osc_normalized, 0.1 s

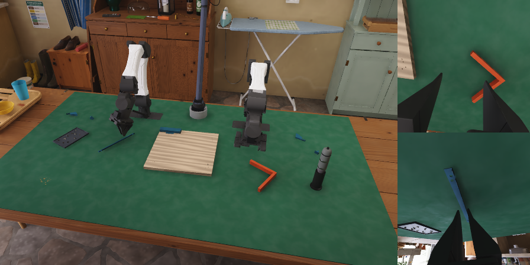R 302 -325 39, 38 -33 -86, 54 84 -8, 15. L 394 296 113, 2 -3 -100, 3 100 -3, 75. Camera 1441 267 916, -80 -15 -58, -18 98 0

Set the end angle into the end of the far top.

[0.016, -0.012, -0.043, 0.004, 0.003, 0.000, 0.75, 0.000, 0.000, 0.000, 0.000, 0.000, 0.000, -1.00]
